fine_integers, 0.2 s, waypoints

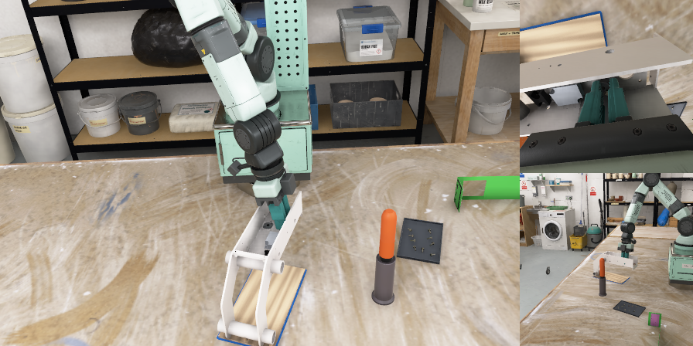R 385 52 903, 6 18 -98, -95 30 0, 12. Camera 1247 88 1579, -84 -8 -54, -4 100 -8
38545,5192,90255,-17644,24065,1713,1218

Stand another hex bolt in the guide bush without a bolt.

38542,5139,90555,-17533,24138,1703,1218
